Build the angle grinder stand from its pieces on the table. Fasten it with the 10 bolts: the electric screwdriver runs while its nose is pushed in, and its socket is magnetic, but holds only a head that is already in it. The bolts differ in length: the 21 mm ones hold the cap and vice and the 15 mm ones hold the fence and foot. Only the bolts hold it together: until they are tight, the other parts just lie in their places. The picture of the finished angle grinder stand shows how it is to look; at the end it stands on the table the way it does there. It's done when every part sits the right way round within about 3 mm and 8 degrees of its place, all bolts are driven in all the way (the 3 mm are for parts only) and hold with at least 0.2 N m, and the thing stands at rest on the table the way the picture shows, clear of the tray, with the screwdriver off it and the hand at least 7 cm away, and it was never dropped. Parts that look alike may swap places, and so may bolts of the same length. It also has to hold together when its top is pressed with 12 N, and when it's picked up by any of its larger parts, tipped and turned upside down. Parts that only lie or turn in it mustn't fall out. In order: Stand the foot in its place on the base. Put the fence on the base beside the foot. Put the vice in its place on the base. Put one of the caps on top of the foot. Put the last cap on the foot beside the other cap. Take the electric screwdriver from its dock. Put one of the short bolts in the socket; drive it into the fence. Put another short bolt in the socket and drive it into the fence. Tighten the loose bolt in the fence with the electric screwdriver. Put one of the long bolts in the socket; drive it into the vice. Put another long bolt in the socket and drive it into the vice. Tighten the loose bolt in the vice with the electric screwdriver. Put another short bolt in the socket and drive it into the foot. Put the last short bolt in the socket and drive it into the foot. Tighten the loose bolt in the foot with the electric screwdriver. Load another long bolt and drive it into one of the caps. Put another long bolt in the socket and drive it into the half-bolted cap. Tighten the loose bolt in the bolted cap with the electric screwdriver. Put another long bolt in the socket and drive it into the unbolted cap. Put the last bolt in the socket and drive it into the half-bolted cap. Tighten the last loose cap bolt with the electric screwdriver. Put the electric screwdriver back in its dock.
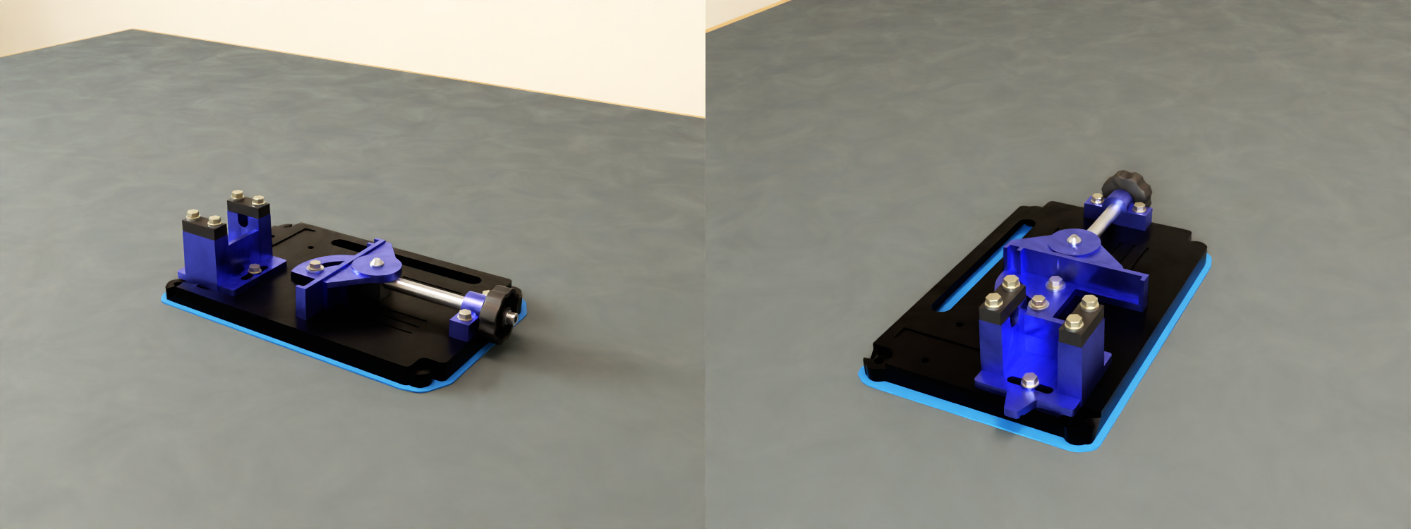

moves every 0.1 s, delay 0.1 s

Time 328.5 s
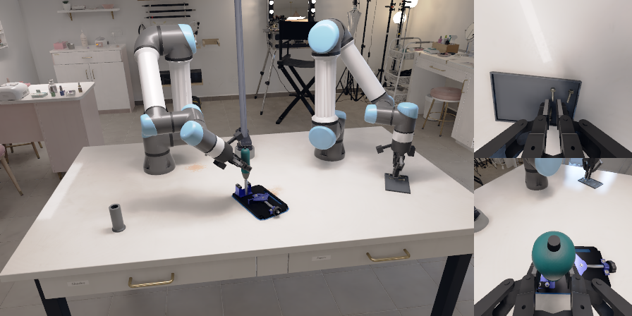C526 R507661563563566539553500415035 L669690594500600500522500598010

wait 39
L499501500500499500500
L498502501500498500500
L496503501500498500500
L496503501500497500500
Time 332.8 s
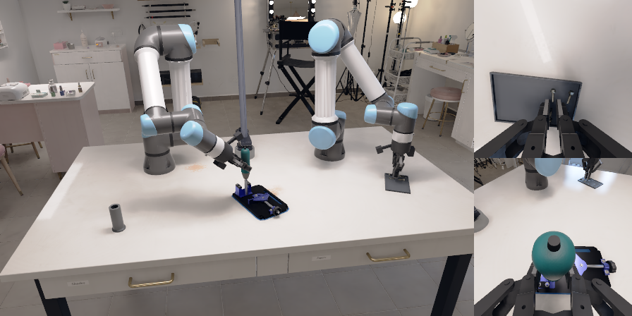C526 R507661563563566539553500415035 L668691595500600500520500598010

L497503501
L499503501500499500500
L499504500
L499505500
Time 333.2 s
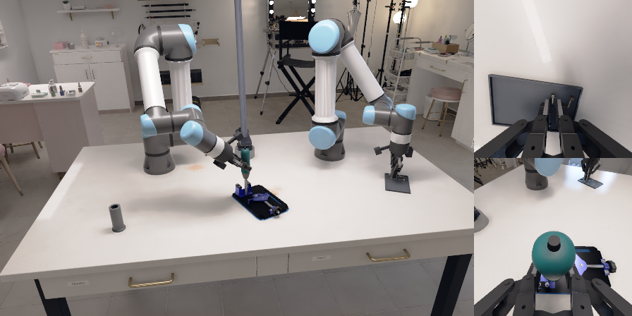C526 R507661563563566539553500415035 L667692595500600500518500598010

L500505500
L500504501
L500503500
R500499500500500500500 L500500500500500500490
